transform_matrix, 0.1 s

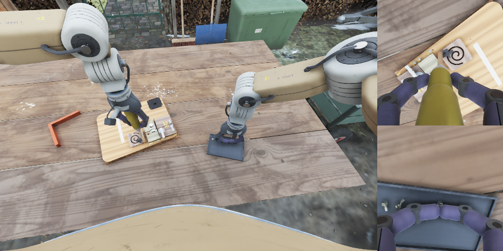R 396 -168 1, -1 -3 -100, -11 -99 3, 0, tips 0 -8 129, 0 6 129. L 393 182 153, 1 0 -100, 19 98 0, 22, tips 0 20 145, 0 -19 146. Base. Head 0 57. Camera 92 1 609, 54 0 -84, 0 -100 0
right matrix: 0.994 -0.106 -0.007 0.396 -0.107 -0.994 -0.030 -0.168 -0.004 0.031 -1.000 0.001; gripper: 0.000; thumb: 0.000 -0.008 0.129; index: 0.000 0.006 0.129
left matrix: -0.982 0.189 0.014 0.393 0.189 0.982 -0.004 0.182 -0.014 -0.001 -1.000 0.153; gripper: 0.022; thumb: 0.000 0.020 0.145; index: 0.000 -0.019 0.146
base: 0.000 0.000 0.000
head: -0.001 0.994

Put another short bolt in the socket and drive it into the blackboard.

right matrix: 0.994 -0.106 -0.008 0.396 -0.107 -0.992 -0.074 -0.173 0.000 0.074 -0.997 0.001; thumb: 0.000 -0.007 0.128; index: 0.000 0.002 0.127
left matrix: -0.982 0.188 0.016 0.393 0.188 0.982 -0.002 0.182 -0.016 0.001 -1.000 0.153; gripper: 0.007; thumb: 0.000 -0.011 0.130; index: 0.000 0.025 0.119
